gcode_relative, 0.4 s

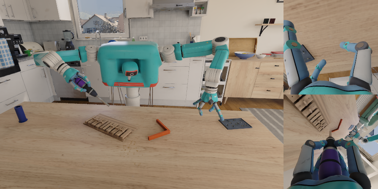R 432 -154 253, 0 74 -67, 18 66 73, 29, tips 0 -22 123, 20 0 122, 0 21 122, -22 0 123. L 365 488 99, 0 -1 -100, 55 -83 1, 51, tips 0 38 119, 96 0 108, 0 -26 111, -96 0 109. Base. Camera 1140 234 535, -91 -12 -40, -13 99 -2

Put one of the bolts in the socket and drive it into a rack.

T1 G91 G1 X0.0 Y0.0 Z0.0 A0.0 B0.0 C0.0 S14.3
T1 M100 (thumb) 0.0 0.0 1.0
T1 M100 (ring) -1.0 0.0 0.0
T2 G91 G1 X-17.7 Y64.8 Z-7.8 A0.3 B0.2 C8.5 S26.4
T2 M100 (thumb) 0.0 -9.7 -4.1
T2 M100 (middle) 0.0 8.2 -0.4
